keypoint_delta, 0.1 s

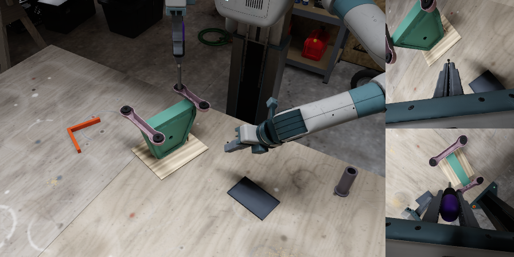R -37 509 843, 0 100 0, 1 0 100, 33. L 117 805 738, -49 77 41, 87 41 26, 2. Base. Camera 976, 0 70 72, 100 0 0

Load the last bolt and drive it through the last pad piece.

R532504477501500508501500488 L468475516468448539479457532 B500500500
